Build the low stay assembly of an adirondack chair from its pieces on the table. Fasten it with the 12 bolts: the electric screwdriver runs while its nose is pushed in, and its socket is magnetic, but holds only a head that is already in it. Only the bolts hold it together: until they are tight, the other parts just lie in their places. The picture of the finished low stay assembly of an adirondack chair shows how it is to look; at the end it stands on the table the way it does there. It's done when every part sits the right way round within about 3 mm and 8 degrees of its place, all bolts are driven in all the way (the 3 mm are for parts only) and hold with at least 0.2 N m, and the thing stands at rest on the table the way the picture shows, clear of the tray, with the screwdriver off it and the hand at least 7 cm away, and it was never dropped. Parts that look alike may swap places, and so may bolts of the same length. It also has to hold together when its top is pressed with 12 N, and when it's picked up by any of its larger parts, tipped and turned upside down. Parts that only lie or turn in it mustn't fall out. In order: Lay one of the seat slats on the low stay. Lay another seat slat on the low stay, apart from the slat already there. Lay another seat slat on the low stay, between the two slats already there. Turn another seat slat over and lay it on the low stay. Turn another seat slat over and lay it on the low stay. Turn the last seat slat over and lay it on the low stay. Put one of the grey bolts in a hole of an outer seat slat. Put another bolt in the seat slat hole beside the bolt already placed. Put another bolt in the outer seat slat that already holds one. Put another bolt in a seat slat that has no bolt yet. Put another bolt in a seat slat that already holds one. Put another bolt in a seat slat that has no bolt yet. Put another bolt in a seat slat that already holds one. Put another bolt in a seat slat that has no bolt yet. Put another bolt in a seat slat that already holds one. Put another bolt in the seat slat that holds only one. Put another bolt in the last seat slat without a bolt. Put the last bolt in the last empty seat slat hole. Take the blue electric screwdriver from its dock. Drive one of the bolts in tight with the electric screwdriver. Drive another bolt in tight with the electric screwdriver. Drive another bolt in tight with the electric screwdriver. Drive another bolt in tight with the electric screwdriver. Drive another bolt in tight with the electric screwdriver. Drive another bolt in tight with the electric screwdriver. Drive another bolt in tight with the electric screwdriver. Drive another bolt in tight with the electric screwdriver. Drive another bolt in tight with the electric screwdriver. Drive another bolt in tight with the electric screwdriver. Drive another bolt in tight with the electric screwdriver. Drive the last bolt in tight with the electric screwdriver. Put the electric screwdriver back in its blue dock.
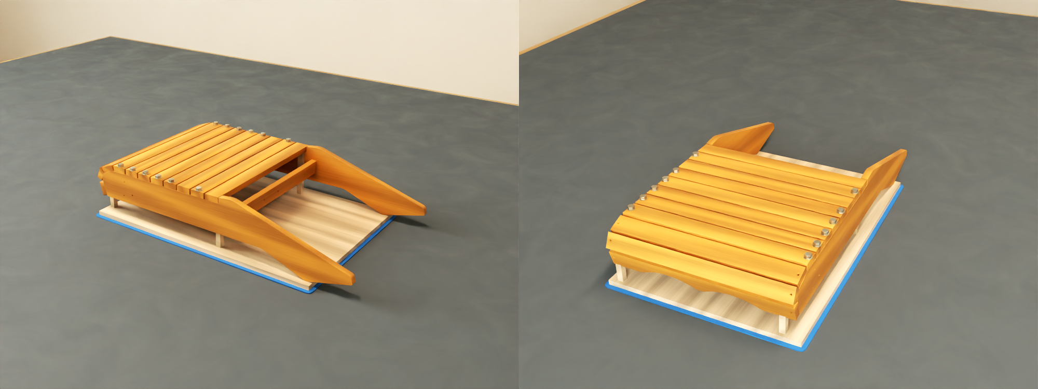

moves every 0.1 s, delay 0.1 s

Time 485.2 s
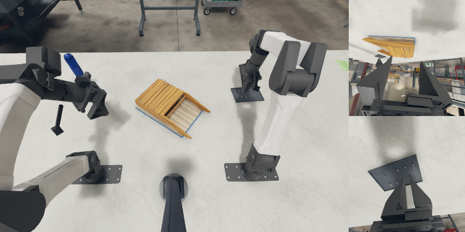C557 R587649378499600499400499501014 L435615331546577544430502571070

hold
R497509507503499500500
R497503504
hold
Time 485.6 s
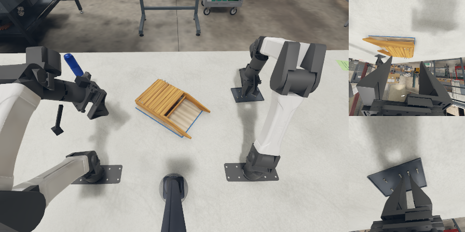C557 R587652379499600501400499502014 L435615331546577544430502571070

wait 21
R497502500
hold
hold
hold
hold
R496504499499498500500
R494509495496496501500
R492513492493494501500
R492515491492494501500
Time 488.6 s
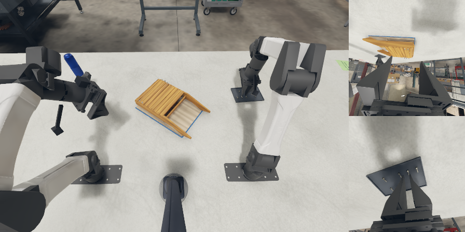C557 R587652379499600501400499501014 L435615331546577544430502571070

hold
R498509495496497501500
R501502499500500500500
R502499501
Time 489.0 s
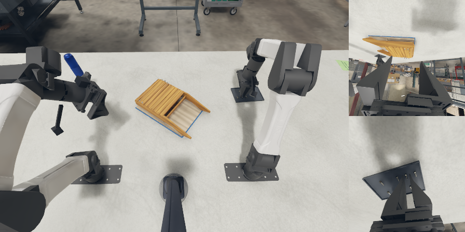C557 R586654378499600498400499499014 L435615331546577544430502571070

R502499501
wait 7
R503499501501499500500
R509499500501497500500
R510499501
R506499501
R502499502501499500500
hold
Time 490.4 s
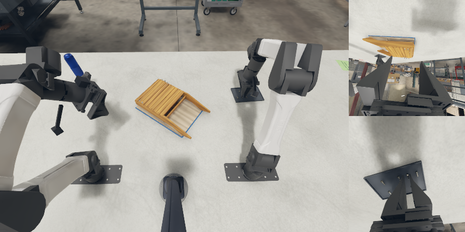C557 R586654378499600498400498497014 L435615331546577544430502571070

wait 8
R499500502
R495500503
R493500504
R495499503
R498499503
hold
hold
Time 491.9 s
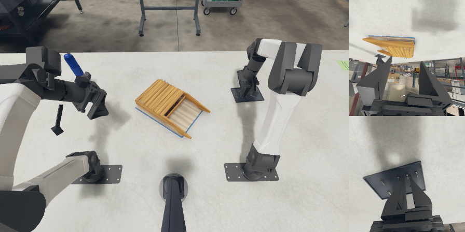C557 R586654378499600498400498496014 L435615331546577544430502571070

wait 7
R500500502
R500507500498500500500
R500515498496500501500
R499518497495500501500
R499519497
R498513498
R499506500499500500500
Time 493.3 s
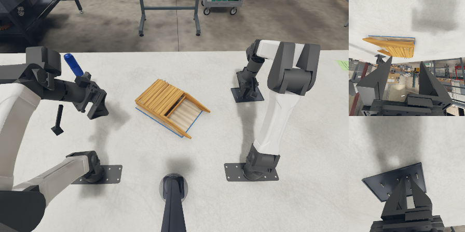C557 R586656378498600496400498496014 L435615331546577544430502571070

R499505500
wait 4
R499505500499500500486
hold
hold
hold
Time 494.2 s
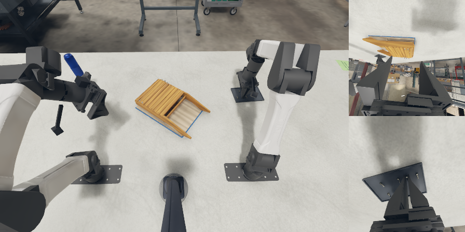C557 R586656378499600496400499496006 L435615331546577544430502571070

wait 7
R500491499500503500500
R503468497501507500500
R505462493502518499500
R507467489502533499500
R510474486503547498500
R513483484503556498500
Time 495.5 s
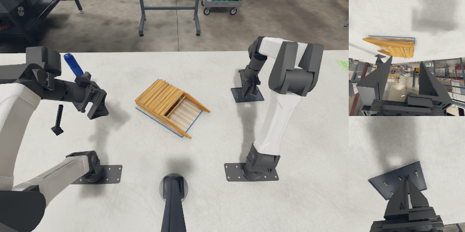C557 R587650376499600496401499513006 L435615331546577544430502571070

R512491481501560499500
R510494482500560499500
R509494487502559498500
R510491491503558498500
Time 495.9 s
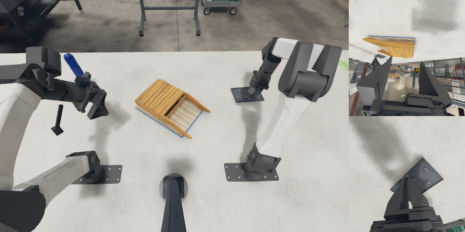C557 R591649369498600494420502560006 L435615331546577544430502571070

R512491492504557497500
R515492493504557497500
R516495493503557498500
R516497493503557498500
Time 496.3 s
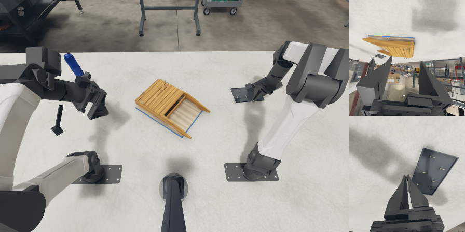C557 R595648365498600496456503590006 L435615331546577544430502571070

R517497493503557498500
R517497493503557498500
R518496493503557498500
R520496494503557498500
